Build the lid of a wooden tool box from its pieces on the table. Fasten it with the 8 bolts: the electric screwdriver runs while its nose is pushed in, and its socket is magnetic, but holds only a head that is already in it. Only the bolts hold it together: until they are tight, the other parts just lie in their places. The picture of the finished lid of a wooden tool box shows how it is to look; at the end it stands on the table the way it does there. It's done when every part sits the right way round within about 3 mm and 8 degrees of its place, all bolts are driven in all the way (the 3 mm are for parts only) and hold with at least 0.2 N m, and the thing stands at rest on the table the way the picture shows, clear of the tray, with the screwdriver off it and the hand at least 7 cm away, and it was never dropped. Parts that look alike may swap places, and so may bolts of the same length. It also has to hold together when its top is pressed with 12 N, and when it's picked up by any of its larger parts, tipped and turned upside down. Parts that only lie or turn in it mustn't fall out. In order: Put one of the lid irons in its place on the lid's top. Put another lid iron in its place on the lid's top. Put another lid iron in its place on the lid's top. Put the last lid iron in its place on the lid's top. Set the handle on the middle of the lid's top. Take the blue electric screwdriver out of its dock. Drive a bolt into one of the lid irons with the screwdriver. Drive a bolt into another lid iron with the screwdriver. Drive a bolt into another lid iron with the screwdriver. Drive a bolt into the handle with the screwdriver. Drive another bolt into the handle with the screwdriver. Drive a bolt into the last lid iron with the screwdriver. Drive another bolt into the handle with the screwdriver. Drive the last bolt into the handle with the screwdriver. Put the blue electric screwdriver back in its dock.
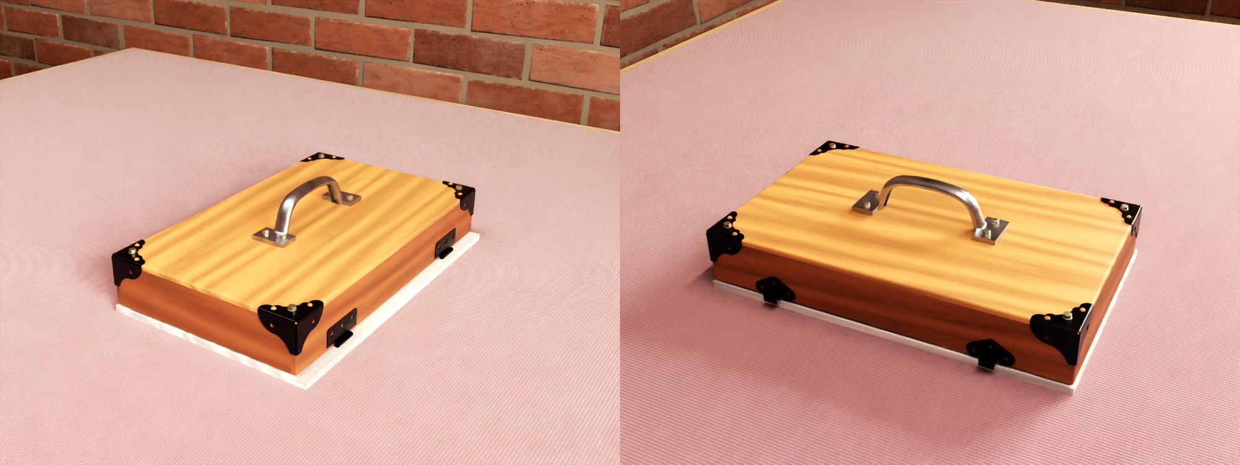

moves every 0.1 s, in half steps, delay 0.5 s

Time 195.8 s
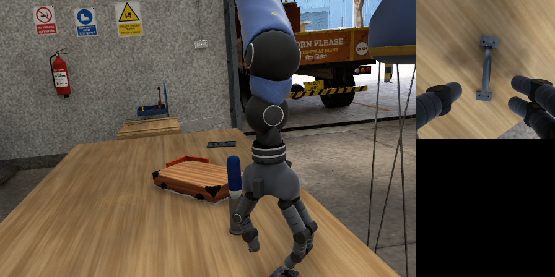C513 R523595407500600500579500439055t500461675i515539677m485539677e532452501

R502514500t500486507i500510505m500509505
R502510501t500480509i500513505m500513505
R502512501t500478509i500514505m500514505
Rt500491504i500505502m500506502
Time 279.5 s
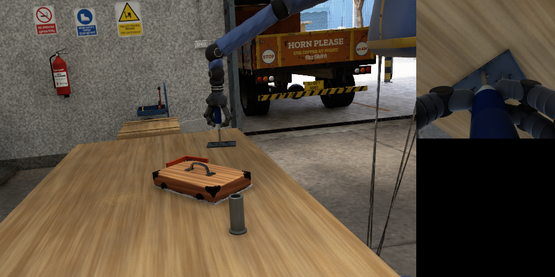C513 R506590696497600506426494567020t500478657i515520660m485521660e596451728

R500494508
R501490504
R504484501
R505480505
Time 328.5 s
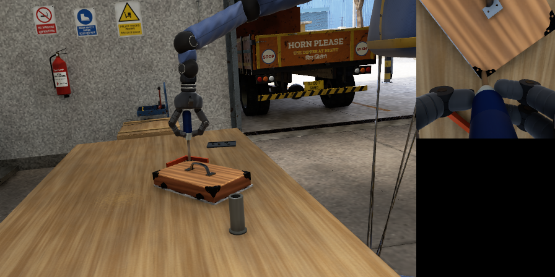C513 R474578600491599495401490488020t500478658i515519659m485521659e552454678

R506488507489500507500t500515492
R505478503
R504474499498500500500
R502472501
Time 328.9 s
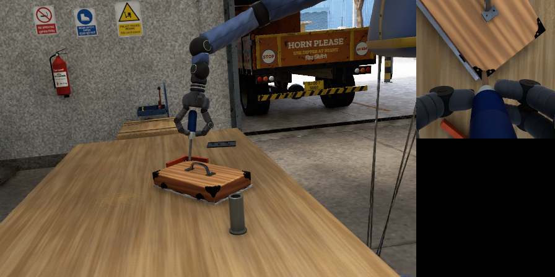C513 R477579605479594474403476492020t500478658i515519659m485522659e567460700

R502478500
hold
R501494498
hold
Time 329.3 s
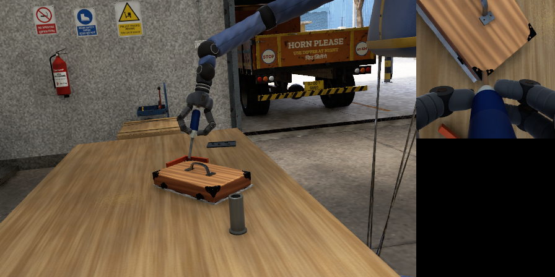C513 R479578608474590465405470495020t500478658i515519659m485522660e575462707

hold
hold
hold
hold
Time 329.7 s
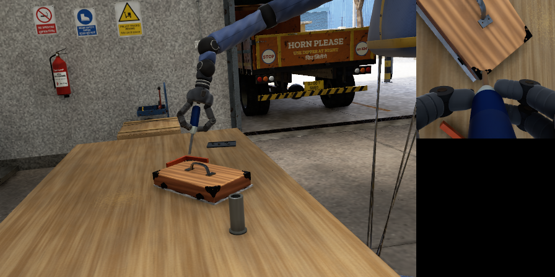C513 R479575608474590465405470495020t500478658i515519659m485522660e576461709

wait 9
Rt500515491
hold
hold
hold
hold
hold
hold
hold
hold
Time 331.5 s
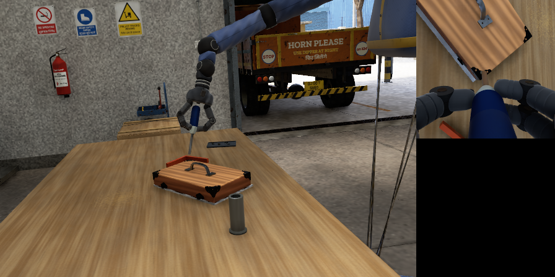C513 R479575608474590465405470495020t500478658i515519659m485522660e576461709

hold
hold
hold
hold
hold
Ri500490496
hold
hold
hold
hold
hold
hold
hold
hold
hold
hold
Rm500485493
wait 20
R502494501
R507490511
R514486524501504498500e511488514
R521482545503508495500
R527478564504510493500
R535476582504516489500e536476539
R540478593505522487500
R542482601507524486500
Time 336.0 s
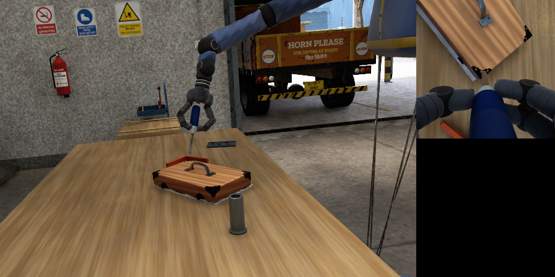C513 R479574609474590465405470495020t500478658i515519659m485522660e577461709

R542484603509526484500e539476534
R541488606509526484500
R540490604509526486500
R545496607511528485500e537484528
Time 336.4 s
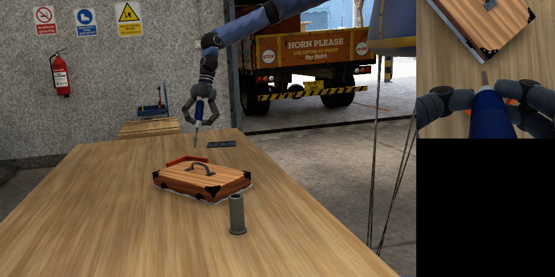C513 R484571623476592469403475503020t500478658i515519659m485522660e583456717

R546498608511528485500
R543502607511528487500e534486523
R541504606512528489500
R540506604512528489500
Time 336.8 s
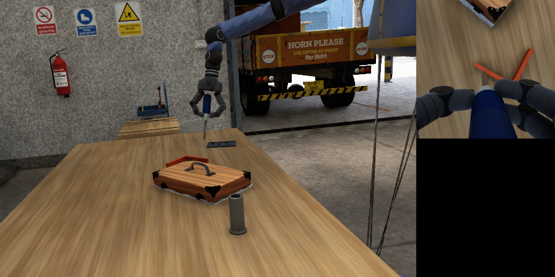C513 R493568645481595477403485520020t500478658i515519660m485522660e593451725

R542512601512528489500e528498516
R540518600512528489500
R539524596512526491500
R536528586511522493500t500515491e518506508
